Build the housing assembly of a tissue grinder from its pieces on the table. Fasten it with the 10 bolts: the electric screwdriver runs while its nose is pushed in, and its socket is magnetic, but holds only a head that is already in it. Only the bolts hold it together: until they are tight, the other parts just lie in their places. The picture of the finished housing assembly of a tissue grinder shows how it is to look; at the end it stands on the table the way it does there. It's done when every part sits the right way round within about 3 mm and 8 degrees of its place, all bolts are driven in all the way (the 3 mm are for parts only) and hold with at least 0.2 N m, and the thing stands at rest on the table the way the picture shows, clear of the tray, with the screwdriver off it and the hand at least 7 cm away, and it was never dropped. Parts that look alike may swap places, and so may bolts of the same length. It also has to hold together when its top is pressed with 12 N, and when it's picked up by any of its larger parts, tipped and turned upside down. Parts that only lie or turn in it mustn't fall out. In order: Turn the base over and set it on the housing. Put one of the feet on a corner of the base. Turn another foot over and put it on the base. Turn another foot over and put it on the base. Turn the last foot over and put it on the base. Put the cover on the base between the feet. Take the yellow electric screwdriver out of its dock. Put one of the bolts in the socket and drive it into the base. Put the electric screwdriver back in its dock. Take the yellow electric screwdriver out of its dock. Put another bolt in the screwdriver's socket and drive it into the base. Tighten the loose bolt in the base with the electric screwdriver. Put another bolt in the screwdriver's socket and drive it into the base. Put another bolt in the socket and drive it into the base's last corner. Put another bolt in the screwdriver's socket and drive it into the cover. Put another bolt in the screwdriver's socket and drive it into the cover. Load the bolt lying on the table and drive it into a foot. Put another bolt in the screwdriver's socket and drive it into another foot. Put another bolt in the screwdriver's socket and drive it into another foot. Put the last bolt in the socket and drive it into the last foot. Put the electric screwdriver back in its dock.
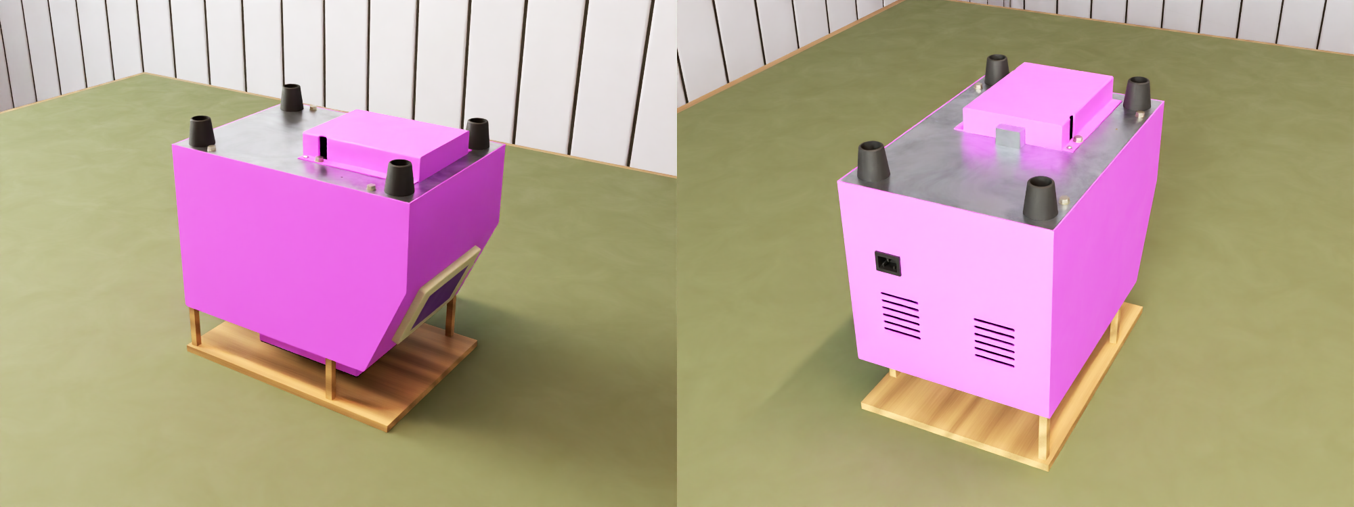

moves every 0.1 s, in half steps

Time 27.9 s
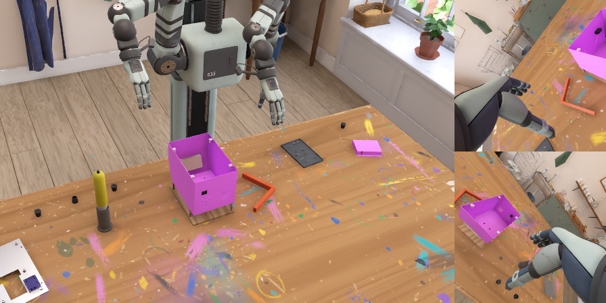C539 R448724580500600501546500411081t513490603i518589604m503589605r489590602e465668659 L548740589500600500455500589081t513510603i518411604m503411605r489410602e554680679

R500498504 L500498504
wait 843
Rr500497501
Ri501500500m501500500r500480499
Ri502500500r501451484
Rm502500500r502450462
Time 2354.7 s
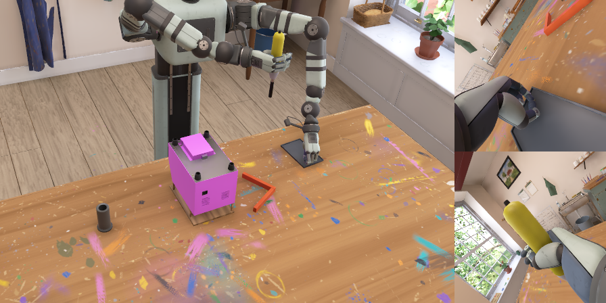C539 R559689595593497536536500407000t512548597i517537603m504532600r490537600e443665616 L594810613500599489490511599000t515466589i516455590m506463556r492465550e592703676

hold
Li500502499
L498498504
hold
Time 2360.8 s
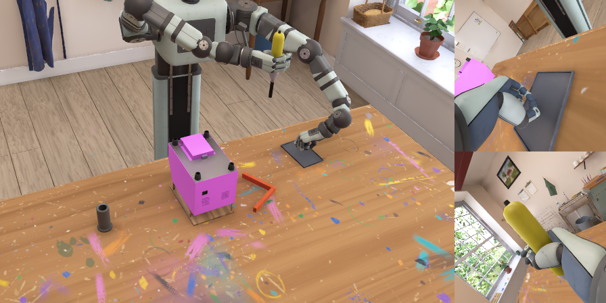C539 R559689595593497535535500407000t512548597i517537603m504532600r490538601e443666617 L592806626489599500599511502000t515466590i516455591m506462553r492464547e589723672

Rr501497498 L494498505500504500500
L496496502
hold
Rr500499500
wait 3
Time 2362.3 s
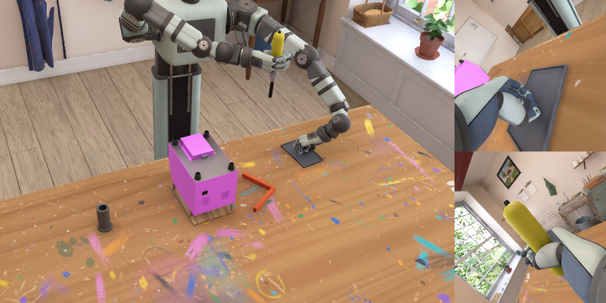C539 R559689595593497535536500407000t512548597i517537603m504532600r490537601e443666617 L591810626489599500599511497000t515466590i516455591m506462553r492464547e587729671

Lt500501500i500499500
hold
Lt500501500i500499500
Lt500502500i500498500
Lt500504501i500496500
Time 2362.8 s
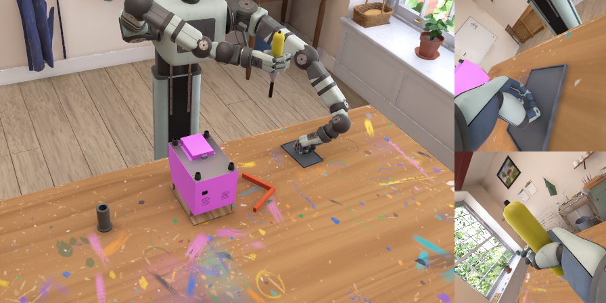C539 R559689595593497536536500407000t512548597i517537603m504532600r490537601e443666617 L592810626489599501599511497000t515467589i516453591m506462553r492464547e587729671

Lt500507501i499495500
Lt500507501i499497500
Lt500506501
Lt500505501
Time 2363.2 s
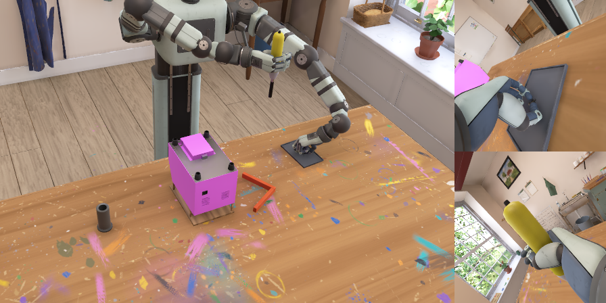C539 R559689595593497535536500407000t512548597i517537603m504532600r490537601e443666617 L591810626489599500599511497004t515472589i515449591m506462553r492464547e587729671

Lt500504502
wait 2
Lt499502502
L496498504
L496496504t499501502
L496488502t500501502
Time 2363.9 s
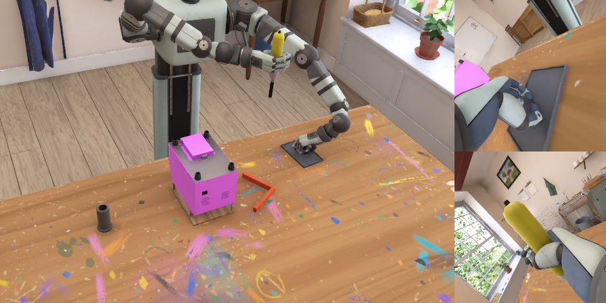C539 R559689595593497536536500407000t512548597i517537603m504532600r490537601e443666617 L592809626489599500599511497005t514473590i515449591m506462553r492464547e587729671

Ri498485492 L496480502
L496472502t500499500m500501503r500501502
L494466503i500499501m500501506r500501504
L494468505t500499499m500502506r500501504
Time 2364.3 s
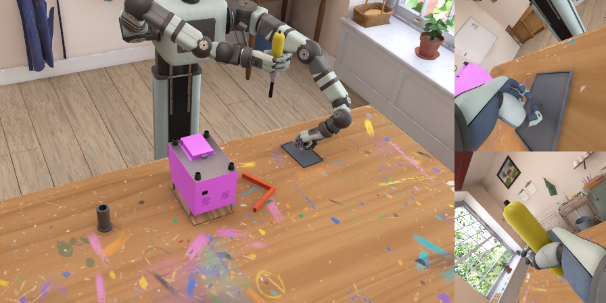C539 R559689595593497536536500407000t512548597i518538603m504532600r490537601e443666617 L592804626489599500599511497004t514473591i515449591m506463557r492465550e588724671

Ri498484491 L496474504m499500505r500501505
L496484502m499500504r500501504
Lr500501503
L494496503
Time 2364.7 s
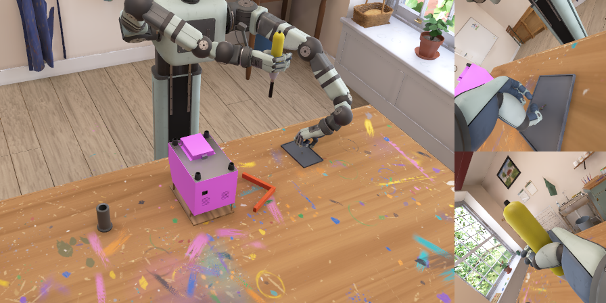C539 R559689595593497535536500407000t512548597i517537603m504532600r490537601e443666617 L592802626489599501599511497004t514473590i515448592m505464562r492466555e589721671

hold
Lr500500501
hold
hold
hold
hold
hold
hold
hold
hold
hold
hold
hold
hold
Ri498485492
hold
hold
hold
Ri498484491
hold
hold
hold
hold
hold
hold
hold
hold
hold
hold
hold
hold
hold
hold
hold
hold
hold
hold
Ri498485492
hold
hold
hold
Ri498484491
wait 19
Ri498485492
hold
hold
hold
Ri498484491
hold
hold
hold
hold
hold
L496498502500494500500
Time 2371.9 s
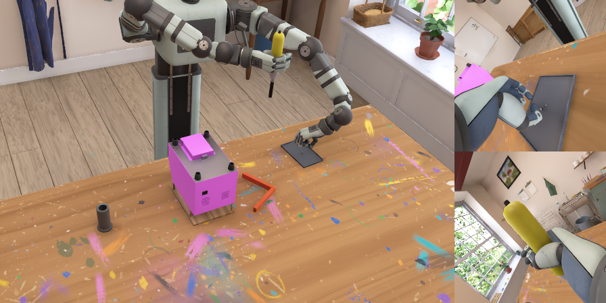C539 R559689595593497536536500407000t512548597i517537603m504532600r490537601e443666617 L591801626489599500599511498004t514473590i515448592m505464562r492466556e589721671

L496496502500486500500
L496496504500474500500
L496498504500460498500
L496498504500448498500
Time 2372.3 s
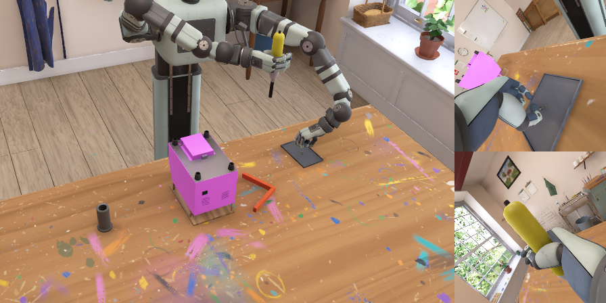C539 R559689595593497536536500407000t512548597i517537603m504532600r490537601e443666617 L591802626490599498597510521004t514473590i515448592m505464562r492466556e590716672

L496496504500440498500
L496496504500436498500
L496496502500436498500
L496496502500436500500
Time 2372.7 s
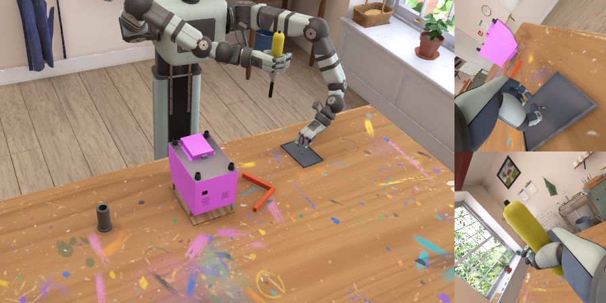C539 R559689595593497536536500407000t512548597i517537603m504532600r490537601e443666617 L591801627492600494577510563004t514473590i515448592m505464562r492466556e591703675

L496498502500436500500e509462525
L498498502500436498500
L498496502500436498500
L498498502502434498500
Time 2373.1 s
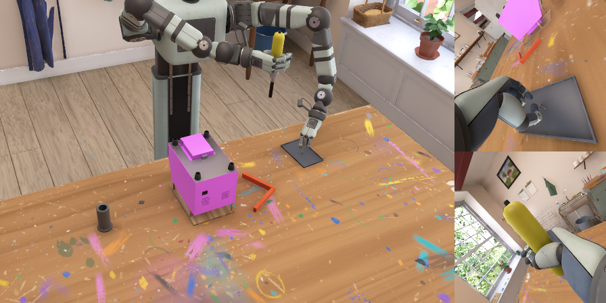C539 R559689595593497536536500407000t512548597i517537603m504532600r490537601e443665616 L592801627496600492538509592004t514473590i515448592m505464562r492466556e593695680

L496498500502434500500
Ri498485492 L496498500500436500500
L498496500500436498500
L498496502502436498500
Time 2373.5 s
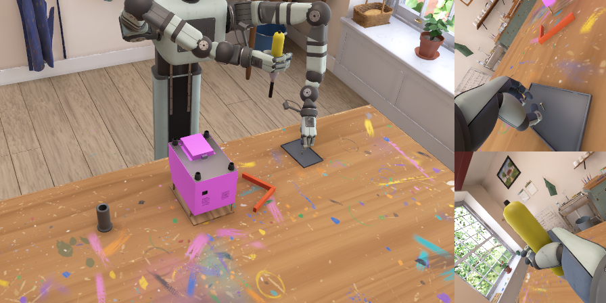C539 R559689595593497536536500407000t512548597i518538603m504532600r490537601e443665616 L591801627500600492490508599004t514473590i515448592m505464562r492466556e593691681

L498496502502436498500
Ri498484491 L496498500502436500500
L496498500500436500500e483500470
L496498500500434500500
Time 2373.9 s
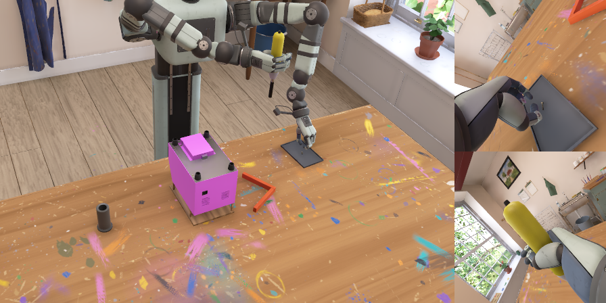C539 R559689595593497535535500407000t512548597i517537603m504532600r490537601e443665616 L591801627503600494445507583004t514473590i515448592m505464562r492466556e589689677

L498498502502436500500
L498498500502436500500
L498498500502434500500
L498496500500440500500
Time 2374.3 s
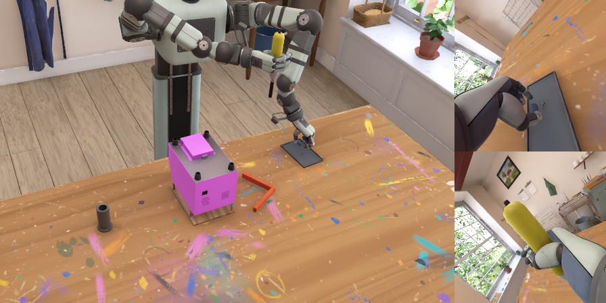C539 R559689595593497535535500407000t512548597i517537603m504532600r490537601e443665616 L591801627504600496413506549004t514473590i515448592m505464562r492466556e583693666

L498496502500446500500
L498498504502460500500
L498500504502474500500
L500500502502486498500
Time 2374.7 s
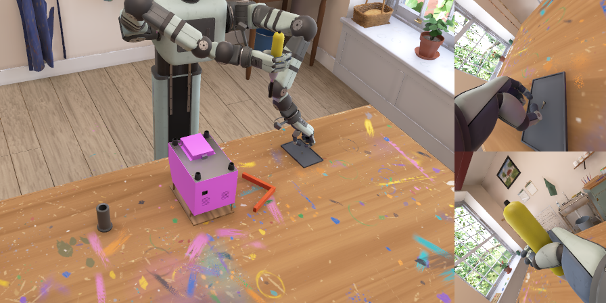C539 R559689595593497535535500407000t512548597i517537603m504532600r490537601e443665616 L591801627505600498403505525004t514473590i515448592m505464562r492466556e578696660

hold
L498498502500498500500
hold
hold
hold
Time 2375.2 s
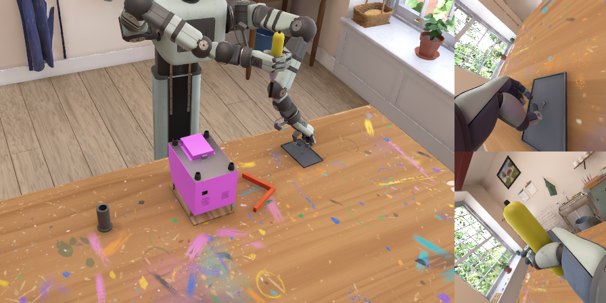C539 R559689595593497535536500407000t512548597i517537603m504532600r490537601e443665616 L591801627505600498403505524004t514473590i515448592m505464562r492466556e577696659

hold
hold
hold
hold
hold
Ri498485492
hold
hold
hold
Ri498484491
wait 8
L498502500
L498510500
L498518502
L500524502
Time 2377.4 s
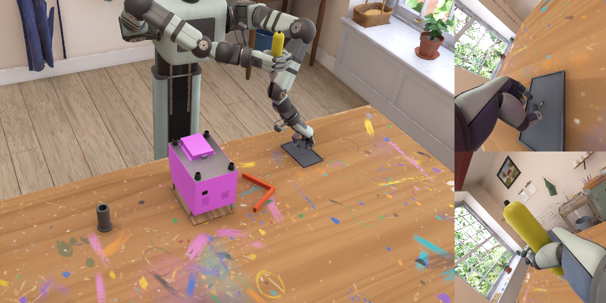C539 R559689595593497535536500407000t512548597i517537603m504532600r490537601e443665616 L591804627505600498403505524004t514473590i515448592m505464562r492466556e577698658

L500526502
L500524504500498500500
L500518502
L498512502
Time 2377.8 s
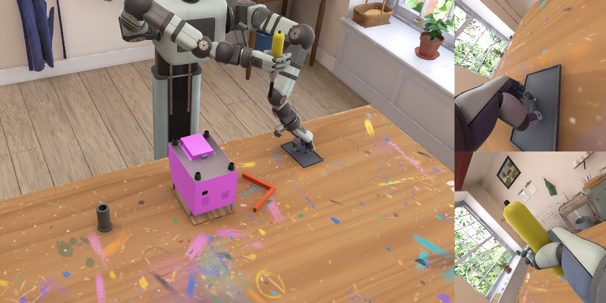C539 R559689595593497535535500407000t512548597i517537603m504532600r490537601e443665616 L592809627505600498403505523004t514473590i515448592m505464562r492466556e576703657

L498506502
L498504502
hold
hold
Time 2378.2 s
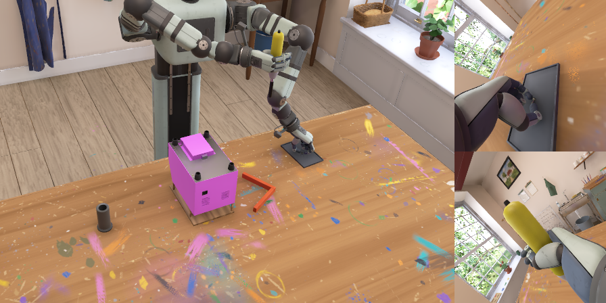C539 R559689595593497535535500407000t512548597i517537603m504532600r490537601e443665616 L592810627505600498403505523004t514472590i515448591m505464562r492466556e576703657

Ri498485492 Lt500500501
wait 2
Li499501501
Rt505514492i498484491 Lt501500502
hold
Lt501499501i500502500
Lt500499499i500502499
Lt501497498i501504498m500500499r500500498
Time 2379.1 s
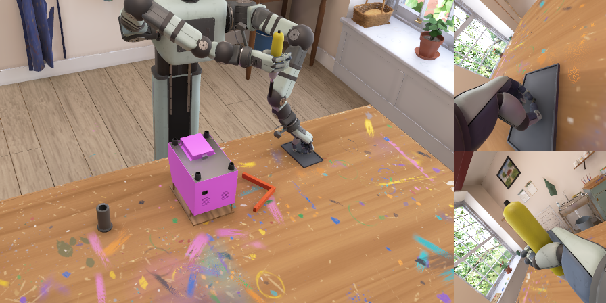C539 R559689595593497536536500407000t511548597i517537603m504532600r490537601e443665616 L592810627505600498403505523002t514471590i515450591m505464562r492466556e576703657

Lt501495498i501506497m500500497
Lr500500497
Lm500500497
L498500502t500498500i500502500m501500497r500500498
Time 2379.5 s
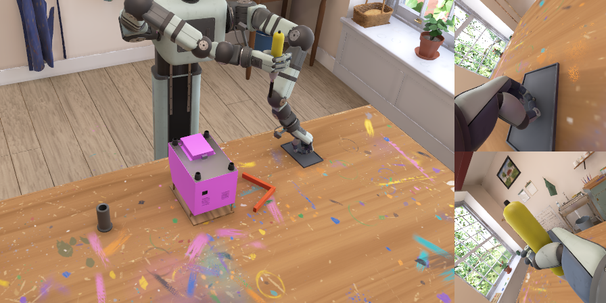C539 R559689595593497536536500407000t511548597i517537603m504532600r490537601e443665616 L592810627505600498403505523000t515467588i516455589m505464558r492466552e576704657

Lt500498500r500500498
Lt500497500i500503500m500500497r500500498
Lr500500498
Lm500500498r500500498
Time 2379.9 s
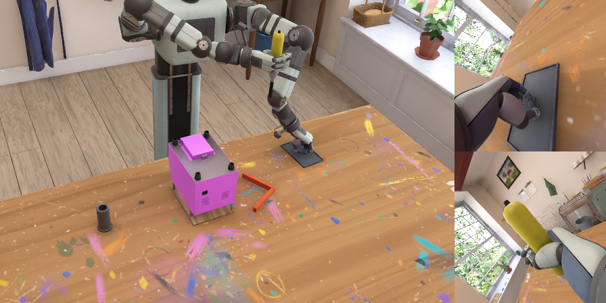C539 R559689595593497535536500407000t511548597i517537603m504532600r490537601e443665616 L592810627505600498403505523000t515467589i516455590m505464555r492466550e576704657

Lt500496499i500504499m500499498r500499498
Li501504499r500499498
hold
Li501504498r500499499
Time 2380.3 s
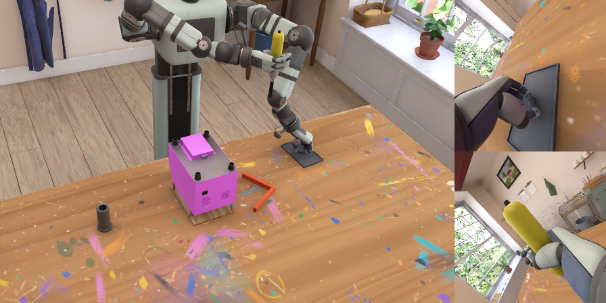C539 R559689595593497535536500407000t511548597i517537603m504532600r490537601e443665616 L592810627505600498403506523000t515466589i516455590m505463553r492465548e576704657

Lt500498500i500503499
Lm500500501
Lm500500502r500500501
Lr500500502
Lm500500502
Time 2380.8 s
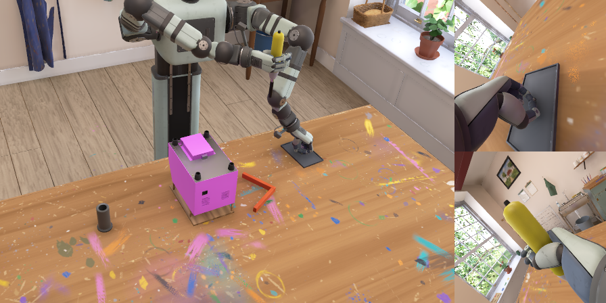C539 R559689595593497535536500407000t511548597i517537603m504532600r490537601e443665616 L592810627505600498403506523000t515466589i516455590m505463555r492464549e576704657

Lr500501501
hold
hold
L498500502
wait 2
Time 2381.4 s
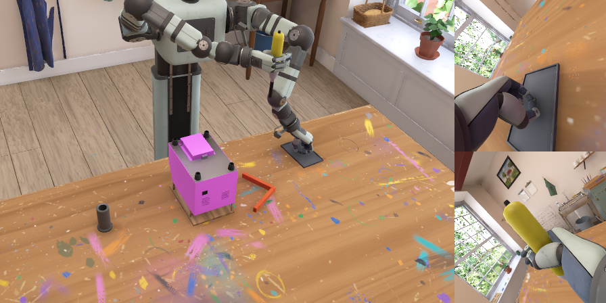C539 R559689595593497536536500407000t511548597i517537603m504532600r490537601e443665616 L592810627505600498403505523000t515466589i516455591m505463556r492465549e576703657

hold
Lt501498499
hold
hold
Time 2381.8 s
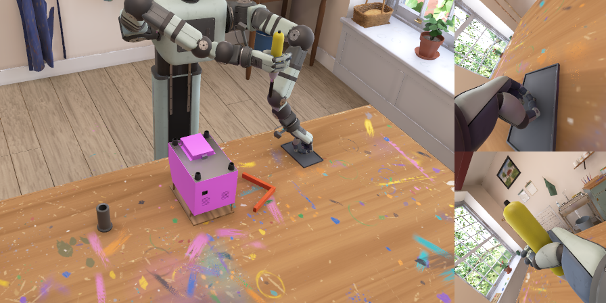C539 R559689595593497536536500407000t511548597i517537603m504532600r490537601e443665616 L592810627505600498403505523000t515467589i516455591m505463556r492465549e576703657

hold
L498498502
Ri498485492
Rr500498499 L498496502
hold
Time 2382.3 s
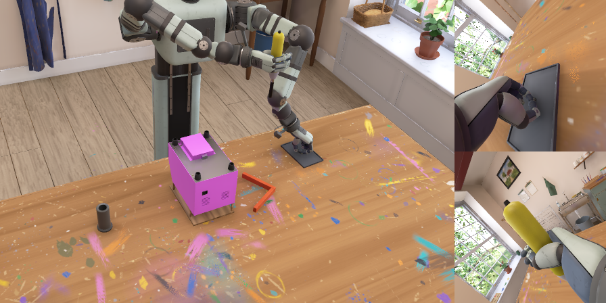C539 R559689595593497535536500407000t511548596i518538603m504532600r490537601e443665616 L592810627505600498403505523000t515467589i516455591m505463556r492465549e576703657

L498492502
Ri498484491 L498488502
L498482502t501497499
L498478502t501496499i501504498r500499500
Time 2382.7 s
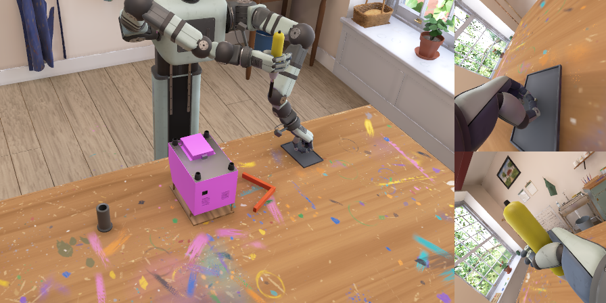C539 R559689595593497536536500407000t511548597i517538603m504532600r490537600e443665616 L592808627505600498403505523000t515467589i516456591m505463556r492465549e577701657

L498472502t501495498m500500499r500499499
L498472502i501505497m500500498r500499498
L498482502t500495498
Lm500499498
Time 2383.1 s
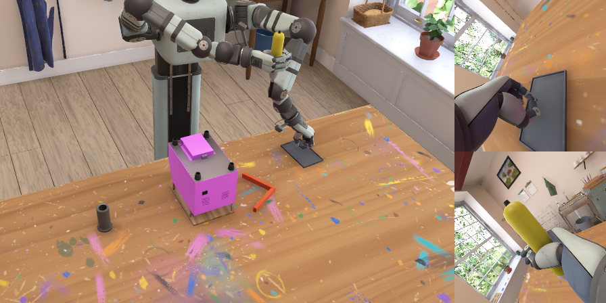C539 R559689595593497536536500407000t511548597i517537603m504532600r490537600e443665616 L592803627505600498403505523000t515466590i516456591m505463554r492464548e577698659

hold
L498498500
hold
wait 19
L498492502
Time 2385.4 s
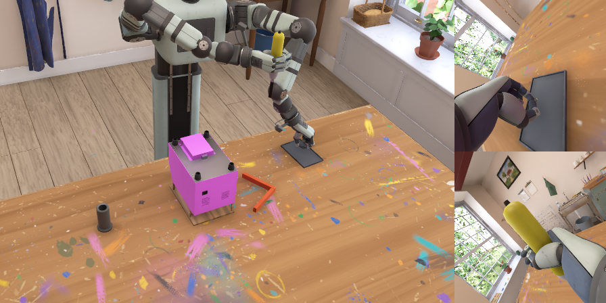C539 R559689595593497535536500407000t511548597i517537603m504532600r490537600e443665616 L592803627505600498403505523000t515466590i516456591m505462553r492464547e577698659

L496482502
L496468500500502500500
L494456499500504500500
L494450499500510500500e508468521
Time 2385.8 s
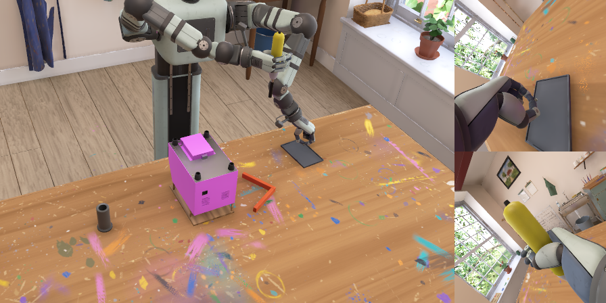C539 R559689595593497536536500407000t511548597i517537603m504532600r490537600e443665616 L592797627505600498403505524000t515466590i516456591m505462553r492464547e577693660

L494454499500514500500
L494464497500520500500
L494478497500524500500
L494488497500526500500
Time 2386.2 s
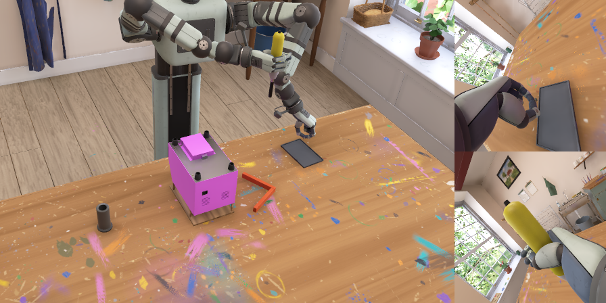C539 R559689595593497536536500407000t511548597i517537603m504532600r490537600e443666617 L591790626505600498408505538000t515466590i516456591m505462553r492464547e580686666

L493492495500528500500
L494494497500528500500
L494492497498528500500
L494492499498526500500
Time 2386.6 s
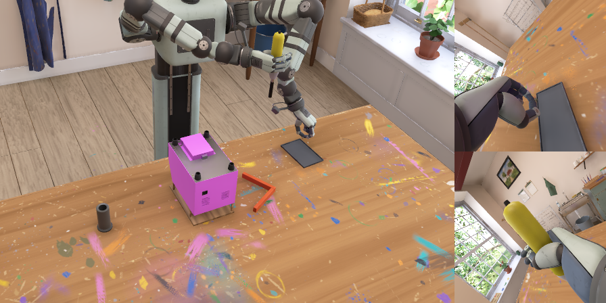C539 R559689595593497536536500407000t511548597i517537603m504532600r490537600e443666617 L590788625504600497417505556000t515466590i516456591m505462553r492464547e584684672

L494492499500524500500
L494494499500524500500
L496494496500522500500
L496494496500522500500
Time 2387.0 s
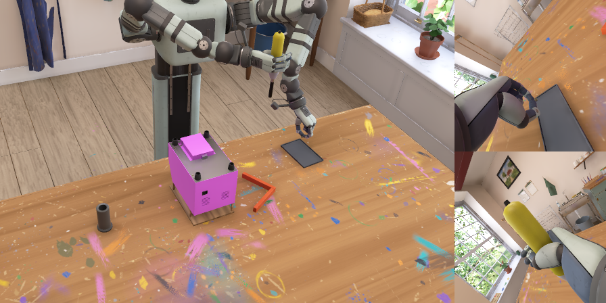C539 R559689595593497536536500407000t511548597i517537603m504532600r490537600e443666617 L589787624503600496427505568000t515466590i516456591m505462553r492464547e587683678

L494494497498522500500
L494492497498522500500
L494492499500524500500
L494494499500524500500
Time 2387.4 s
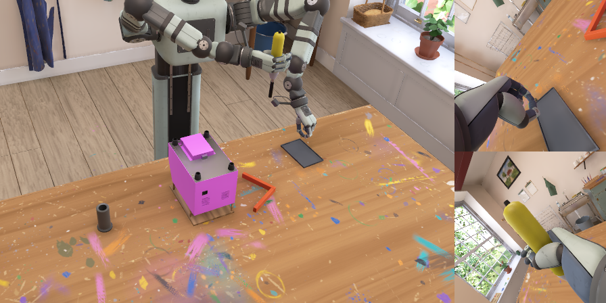C539 R559689595593497536536500407000t511548597i517537603m504532600r490537600e443666617 L588786623503600495442506581000t515466590i516456591m505462553r492464547e590683684

L494494499500524500500
L496492496500524500500
L496494496500524500500
L494494497498522500500
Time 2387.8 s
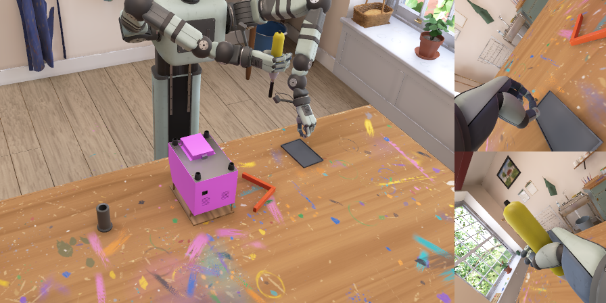C539 R559689595593497536536500407000t511548597i517537603m504532600r490537600e443666617 L588785622502600495455506589000t515466590i516456591m505462553r492464547e592683689

L494492497498522500500
L493490495498520502500
L493490495499514506500
L491490493497508512500
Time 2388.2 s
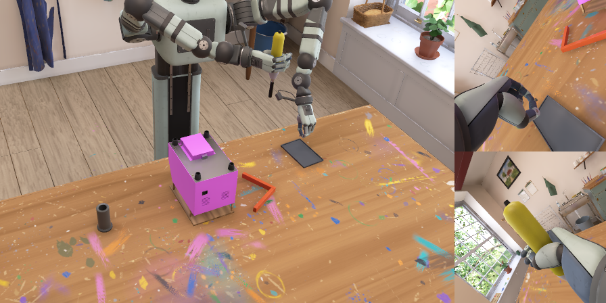C539 R559689595593497536536500407000t511548597i517537603m504532600r490537600e443666617 L587784621499600493470506595000t515466590i516456591m505462553r492464547e594683692

L491486491496502517500
L491484489494498519500
L489484487494496519500
L489484487494496521500
